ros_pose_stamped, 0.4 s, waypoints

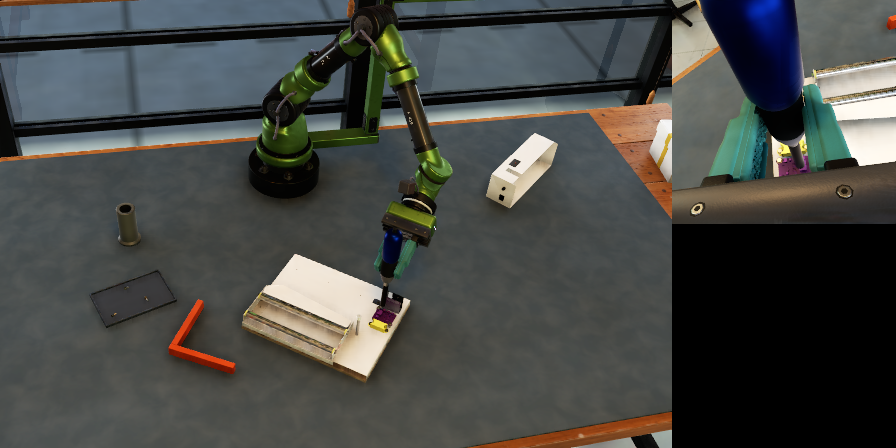R 482 109 157, 70 -57 -43, -63 -77 0, 30. Camera 1477 -307 1243, -70 21 -68, 23 97 7
pose: {position: {x: 0.4822, y: 0.1090, z: 0.1566}, orientation: {x: 0.796, y: -0.285, z: 0.503, w: 0.179}}
gripper: {position: 0.0295}

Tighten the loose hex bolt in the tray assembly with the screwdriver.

pose: {position: {x: 0.4583, y: 0.1008, z: 0.1573}, orientation: {x: 0.794, y: -0.286, z: 0.503, w: 0.185}}
gripper: {position: 0.0195}
